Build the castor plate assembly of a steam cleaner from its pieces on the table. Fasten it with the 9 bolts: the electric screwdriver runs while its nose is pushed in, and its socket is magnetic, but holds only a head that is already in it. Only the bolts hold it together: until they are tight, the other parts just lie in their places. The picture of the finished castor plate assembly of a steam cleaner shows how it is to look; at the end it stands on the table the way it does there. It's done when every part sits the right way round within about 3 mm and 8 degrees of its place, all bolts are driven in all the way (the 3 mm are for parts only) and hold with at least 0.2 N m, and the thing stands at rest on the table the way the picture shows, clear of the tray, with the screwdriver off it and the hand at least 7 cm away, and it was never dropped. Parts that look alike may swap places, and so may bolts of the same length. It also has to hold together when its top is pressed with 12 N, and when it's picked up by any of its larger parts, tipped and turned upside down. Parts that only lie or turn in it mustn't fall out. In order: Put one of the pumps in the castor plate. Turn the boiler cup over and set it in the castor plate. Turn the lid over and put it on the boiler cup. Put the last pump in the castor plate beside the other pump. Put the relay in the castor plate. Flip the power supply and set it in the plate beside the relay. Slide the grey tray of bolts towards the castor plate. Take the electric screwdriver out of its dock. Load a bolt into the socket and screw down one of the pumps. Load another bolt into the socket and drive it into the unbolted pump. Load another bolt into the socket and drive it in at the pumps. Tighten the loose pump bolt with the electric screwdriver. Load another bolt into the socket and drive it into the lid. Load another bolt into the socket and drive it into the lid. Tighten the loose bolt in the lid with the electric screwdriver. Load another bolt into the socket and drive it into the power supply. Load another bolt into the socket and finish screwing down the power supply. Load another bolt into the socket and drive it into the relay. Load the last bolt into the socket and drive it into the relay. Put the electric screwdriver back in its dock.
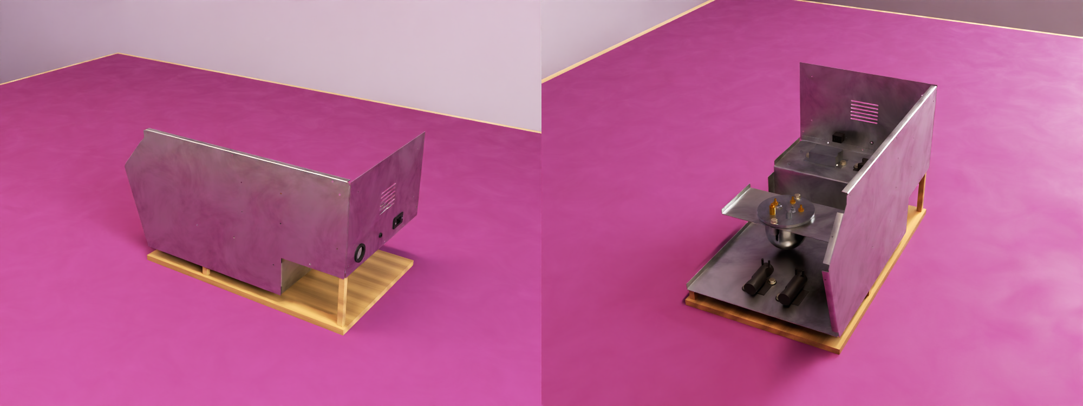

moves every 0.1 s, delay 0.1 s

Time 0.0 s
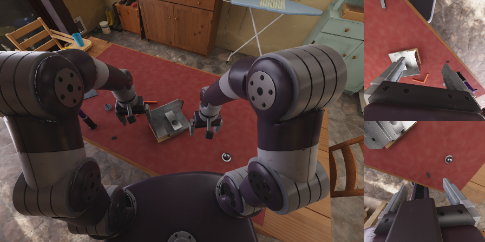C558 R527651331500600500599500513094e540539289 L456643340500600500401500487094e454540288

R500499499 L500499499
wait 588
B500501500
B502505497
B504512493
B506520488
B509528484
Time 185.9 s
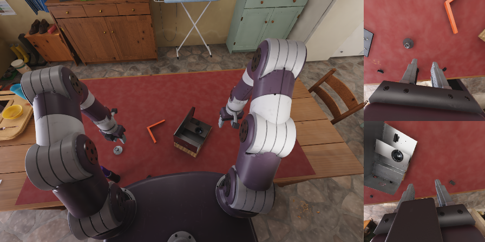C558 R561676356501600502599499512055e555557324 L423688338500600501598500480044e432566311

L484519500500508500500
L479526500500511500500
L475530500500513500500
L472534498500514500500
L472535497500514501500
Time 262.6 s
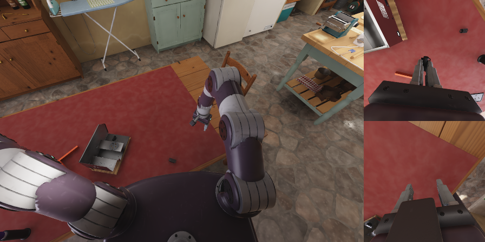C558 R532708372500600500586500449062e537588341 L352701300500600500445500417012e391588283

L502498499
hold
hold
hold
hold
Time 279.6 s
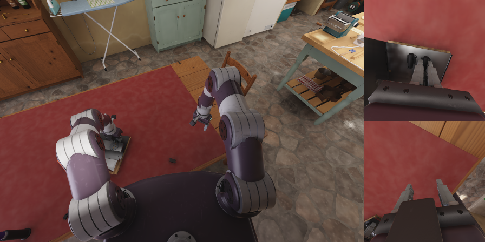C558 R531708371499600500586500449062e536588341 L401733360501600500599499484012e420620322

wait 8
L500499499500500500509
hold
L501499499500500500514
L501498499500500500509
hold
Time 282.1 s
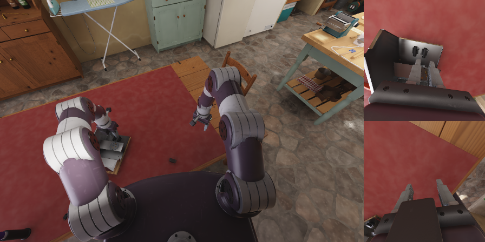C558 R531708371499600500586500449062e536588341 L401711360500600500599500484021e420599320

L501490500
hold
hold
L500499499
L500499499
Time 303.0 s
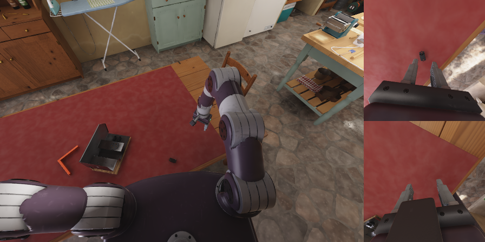C558 R532708372499600500586500449062e536588341 L355727253501600499583499444034e382606254

L500502500500466501500
L501503500500466501500
L501503501501465500500
L500502501501465500500
L500502500500465500500
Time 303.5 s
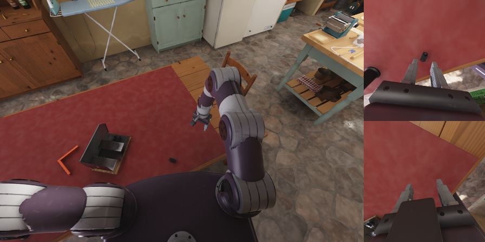C558 R532708372499600500586500449062e536588341 L354729253501600500600499503034e382608254

L500502500500466500500
L500503501500466501500
L500502501500465501500
L500502501500465500500
L500502500500465500500
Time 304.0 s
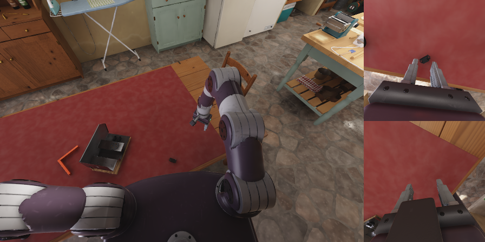C558 R532708372499600500586500449062e537588341 L354731254500600500579500561034e382610254

L500502500500466500500
L500504501500469500500
L500506501500474500500
L501510500500483501500
L501512500500491501500
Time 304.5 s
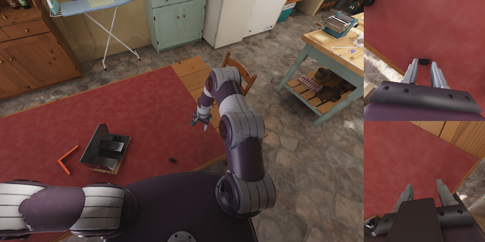C558 R532708372499600500586500449062e537588341 L353734255501600500536500593034e381613254

L501510500
L501505499500499500466
L502501499
hold
hold
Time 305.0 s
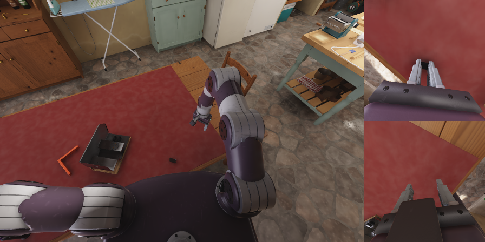C558 R532708372499600500586500449062e537588342 L354738255501600500531500595019e381616255

hold
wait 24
L500496499
L501490499
L501481499
L502471500e505475500
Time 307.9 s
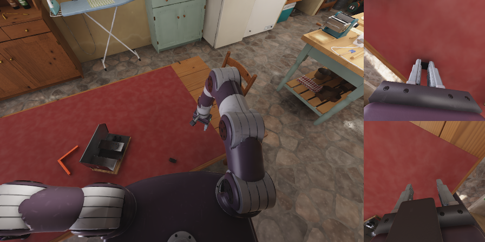C558 R532708372499600500586500449062e537588341 L354735255500600500531500595019e382612254

L502461499
L500452497
L500446496
L500443498
L501446502500502499500
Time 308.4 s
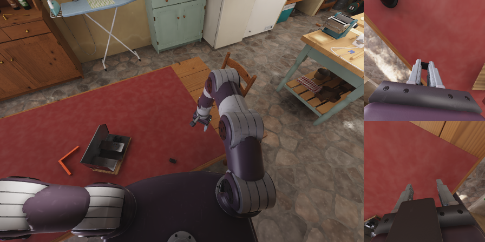C558 R532710372499600500586500449062e536590342 L354714254499600500531500595019e386592254

L503452508500505499500
L507461516500510499500
L513472526500516499500
L518483536500522499500
L522491542500527499500
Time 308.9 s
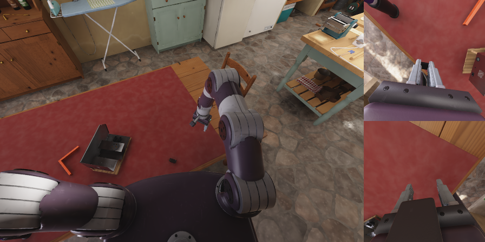C558 R532710372499600500586500449062e536590342 L357694263500600499548501588019e393576261

L525496547500529499500
L525498550501530500500
L525499552501531500500
L526500551501531499500
L527500550501531499500e517502531
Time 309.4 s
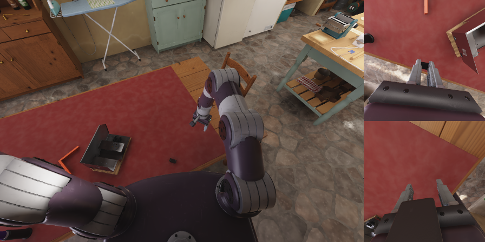C558 R532710372499600500586500449062e536590342 L369693287500600498585501552019e400573278

L526500550501531499500
L526500548501530499500
L524502546500529499500
L522506540500526499500
L517509531501520500500
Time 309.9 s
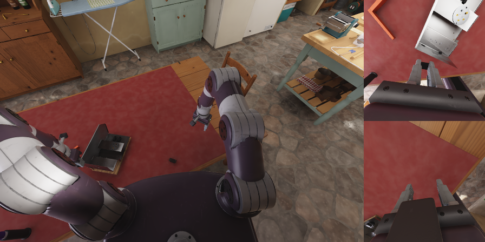C558 R531708372499600500586500449062e536588341 L381692312500600498600500501019e408575293

L512509520502513500500
L506508511501507500500
L502505505501503500500
L501503501
hold
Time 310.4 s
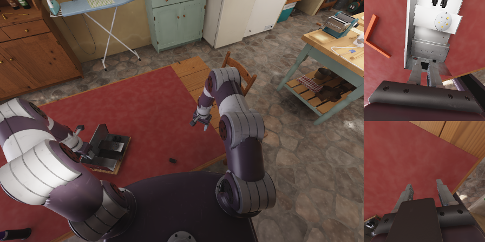C558 R532708372499600500586500449062e536588341 L385697320500600499599500484019e409578297

hold
hold
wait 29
L501501499
L501508499
L501518500500501500500
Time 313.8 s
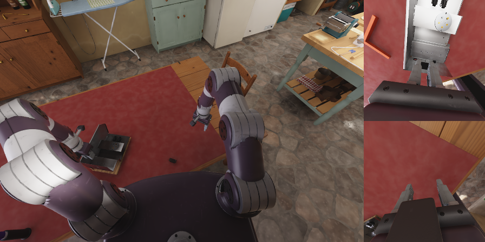C558 R531708372499600500586500449062e536588341 L385698320500600499599500484019e409579298

L501531500
L500538501
L501536501500500501500
L501527500
L501515499
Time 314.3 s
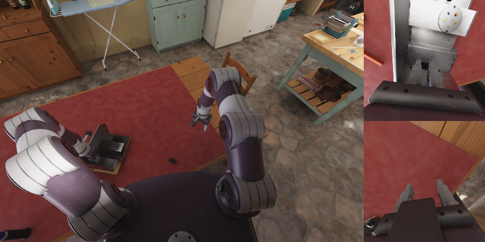C558 R532708372499600500586500449062e536588341 L385715320500600498599500483019e405594302

L501507499
hold
L501500499
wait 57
L501500499
L501503499
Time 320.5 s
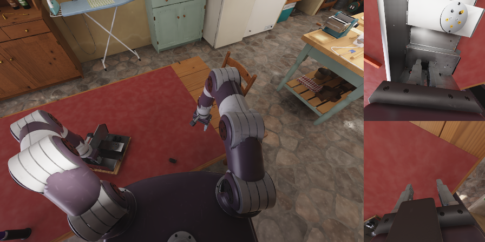C558 R532708372499600500586500449062e536588341 L385717321499600498599500483019e405596302

L501507498
L501509498
L501509498
L501507499
L500505499
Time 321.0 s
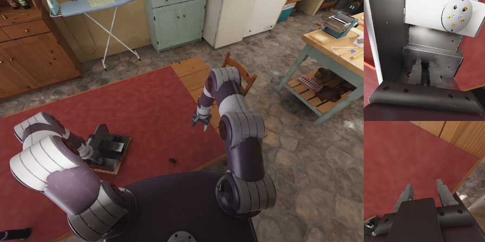C558 R532708372499600500586500449062e536588341 L385722320500600498599500483019e404600302

L501503500
hold
hold
hold
hold
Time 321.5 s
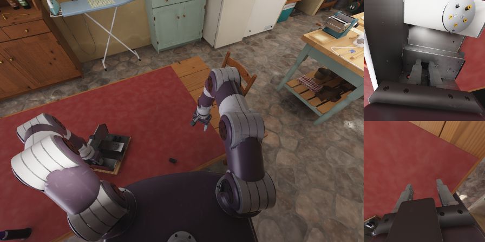C558 R531708372499600500586500449062e536589341 L385723320499600498599500483019e404601303

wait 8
L501501499500500500514
L501501499500500500508
hold
hold
L500497500
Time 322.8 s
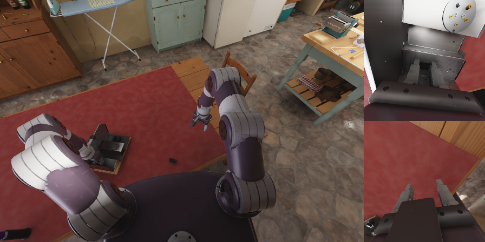C558 R532708372499600500586500449062e536588341 L385723320500600498599500483027e404601303

L500494500
L501486499
L501474498
L500467498
L500469499
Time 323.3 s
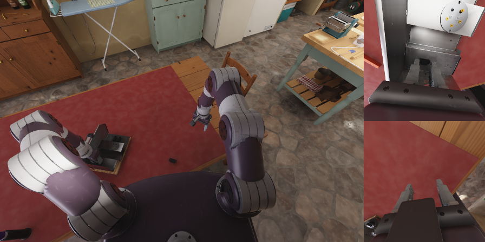C558 R532708372499600500586500449062e536588341 L385714320499600499599501483027e405593301

L501477499
hold
hold
hold
hold
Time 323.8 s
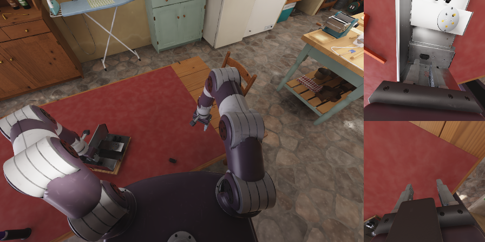C558 R532708372499600500586500449062e536588341 L385709320499600498599500483027e406588300

L501498499
hold
hold
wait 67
R500500498500499500477
R497500495500496500500
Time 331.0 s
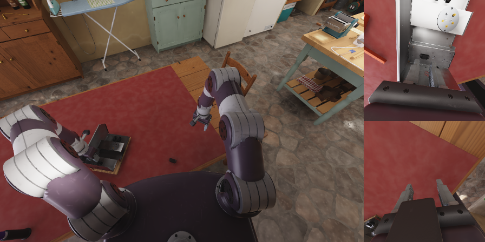C558 R532708372499600500586500449062e536589341 L385709320500600498599500483027e406588300

R493502491500491500500
R488504486500484500500
R482506481500478500500
R477507475500473501500
R473508472501469501500
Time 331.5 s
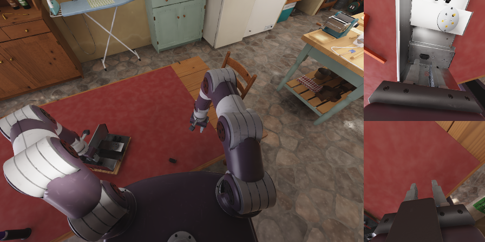C558 R525711365500600500596500473039e530589339 L385709320499600498599500483027e406588300

R471509470501467500500
R470509470500467500500
R471510471500467501500
R471510471500467501500
R472509470500467500500
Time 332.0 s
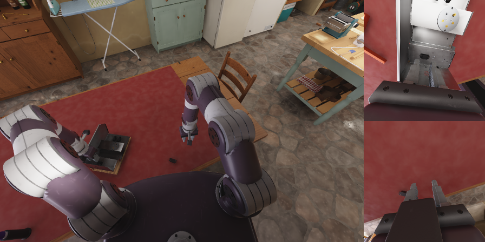C558 R510716350500600501595500532039e515591334 L385709320500600498599500483027e406588300

R473507472500467500500
R473506472500467500500 L501499499
R474508473500468501500
R475511473500469501500
R479513476500472500500
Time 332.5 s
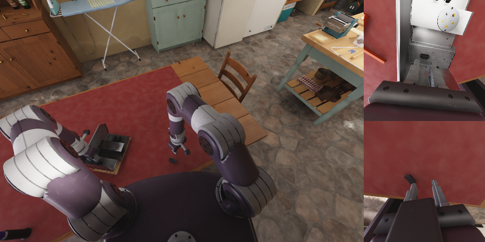C558 R495721336500600501561499579039e501595326 L385709320500600498599500483027e407588301

R483513481500477500500
R489512485500484500500
R493510490500491501500
R497507494500496501500
Re500504498
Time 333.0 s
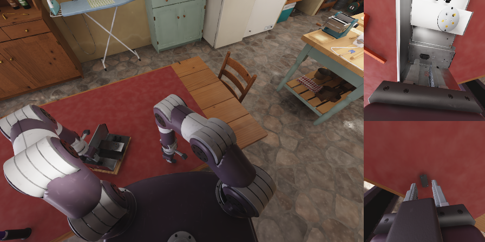C558 R488727328500600501533499594039e494601321 L385709320500600498599500483027e407588301

Re502502498
Re503501498
Re503501498
Re503501498
R501500499e503501498
hold
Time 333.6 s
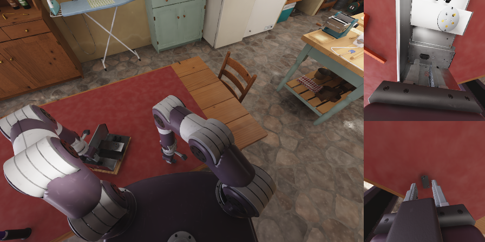C558 R487727328500600501533499594039e495601321 L385708320499600498599500483027e407587300

hold
hold
Re494500506
hold
hold
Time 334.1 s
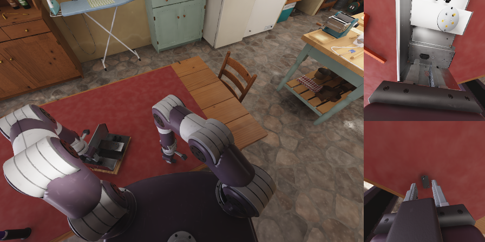C558 R487729328500600501533500594039e493602322 L385710320500600498599500483027e406589301

hold
hold
hold
hold
hold
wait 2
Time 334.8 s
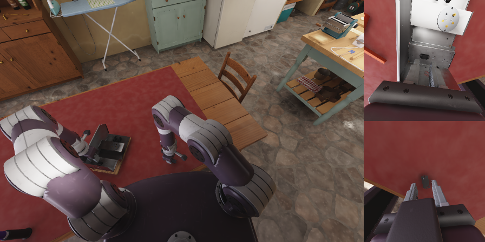C558 R487729328499600501533500594039e494602322 L385710320500600498599500483027e406589301

hold
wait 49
R501499499500500500494
R504504499
R507511498
R508517498
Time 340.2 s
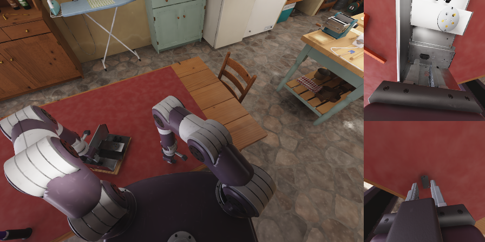C558 R489731328500600500533500594033e494604323 L385710320500600498599500483027e406589301

R506520499
R504517500
R502511500
R501505499
R501501499
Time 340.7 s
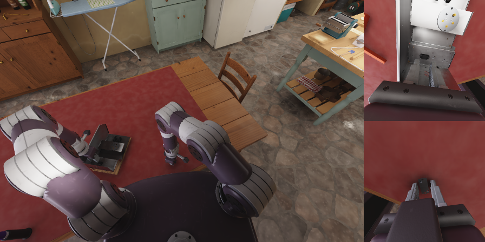C558 R490738328500600500533500594033e495612323 L385710320500600498599500483027e406589301

hold
R501499500500501500467
hold
hold
hold
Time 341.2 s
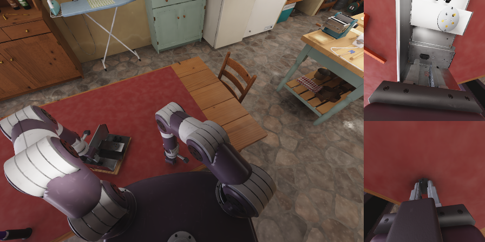C558 R490739328500600500534500594020e495612323 L385710320500600498599500483027e406589301

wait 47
R501497499 L501496499
R501492499 L501491499
R500486500501500501500 L501482499
R499480503503501502500 L501472499
R498477510505502505500 L500465501501500501500
R498476519508504508500 L500463504503501502500
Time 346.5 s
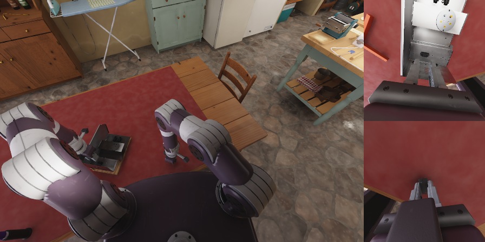C558 R490732329498600503535498594020e496604323 L385701320499600499599501483027e409580298

R498480520508504508500 L500469505503501502500
R499489512 L500483503e500484501
Le493491508
L500500499500500500500e491494510
R501500499 Le492495508
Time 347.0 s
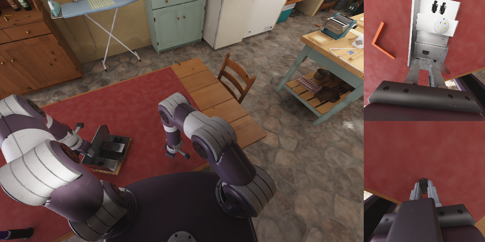C558 R488730335490599511538493592020e498604325 L384696322497600502598503482027e408576299

Le493495508
R502498500501501501500 L502498499501500501518
R502492511506503505500 L502494506504502504500e500493504
R503485526511506510500 L502490513507503507500
R505480535515507513500 L502490521511504509500
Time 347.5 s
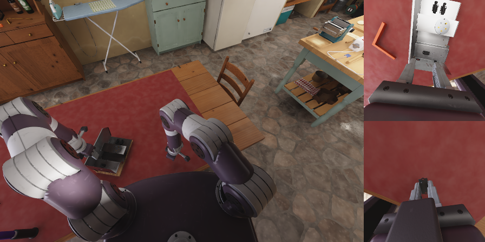C558 R489736339486598517541490590020e501610327 L385702324494600505598507481045e408580301

R508482537516508513500 L503494524512505511500
R506480534516506513500e522497507 L502494526514505511500
R503479530515503514500 L505495524514505510500e508501507
R499477523512500515500 L507495525514505510500
R496477518509496516500 L507496524514505510500
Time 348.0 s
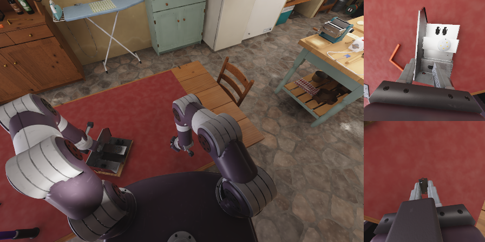C558 R491727356466584543554479582020e512609332 L386701336478593528593529477045e413581304

R493479511507493517500 L508496524514505510500
R491478506505491518500 L509494524514505509500e506509510
R490477501504489519500 L513494523514508509500
R490477498503488520500 L517494523513512509500
R492478495502488520500 L523495523513518509500e503513508
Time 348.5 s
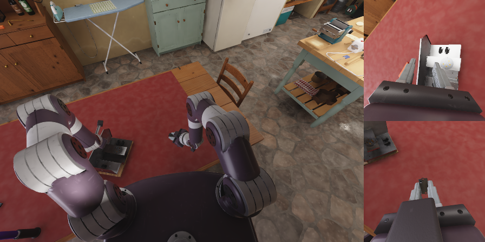C558 R487717360438564544547486587020e524611337 L390700349468579552584549476045e417587308

R494477493502488520500 L528494524512524508500
R495477491502487520500 L534496521511528507500
R496476489501486521500 L538497518510530507500
R499476487500484520500 L541496514510532506500e493513504
R502476485501483520500e524515509 L543496511510532505500
